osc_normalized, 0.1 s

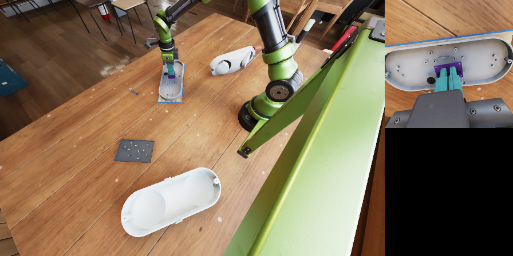R 480 76 71, 0 -1 -100, -67 74 0, 6. Camera 21 451 527, 30 -36 -88, -77 -64 0

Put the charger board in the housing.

[0.009, -0.008, -0.006, 0.006, -0.002, -0.023, 0.99]
